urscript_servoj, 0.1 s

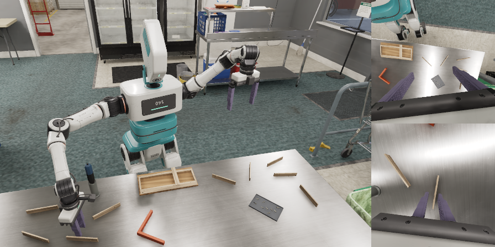R joints 104 63 -122 66 -76 76 -59, 494 -531 69, 0 1 -100, 85 -53 0, 30. L joints -33 147 56 64 130 -112 25, 458 298 458, 0 0 -100, 0 100 0, 128. Torso joints 307. Base. Camera 1246 -464 1035, -72 42 -55, 48 87 3
servoj([1.8160, 1.1025, -2.1225, 1.1518, -1.3191, 1.3206, -1.0278]) # right
rq_move(195) # right
servoj([-0.5722, 2.5589, 0.9817, 1.1192, 2.2719, -1.9610, 0.4277]) # left
rq_move(0) # left
set_torso([0.307])
set_base([0.000, 0.000, 0.0000])

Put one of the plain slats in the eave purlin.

servoj([1.7983, 1.0976, -2.1251, 1.1492, -1.3247, 1.2997, -1.0148]) # right
set_base([0.000, 0.000, 0.0002])
